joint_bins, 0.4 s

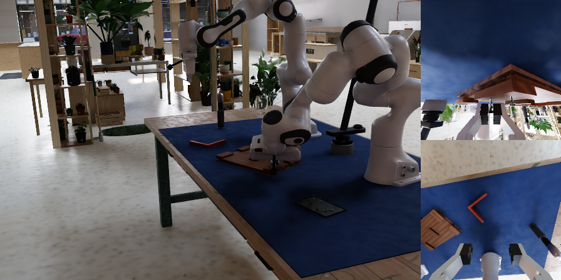R joints 0 -1 -10 120 0 61 0, 591 -454 330, 0 0 -100, -17 -99 0, 50. L joints -50 51 58 147 -24 21 -92, 404 126 44, -30 -52 -80, 87 -49 -1, 6. Camera 1180 1678 610, -30 -92 -26, -95 32 -3

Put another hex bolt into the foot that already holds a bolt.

128 128 128 128 128 128 128 160 128 128 128 128 128 129 127 67
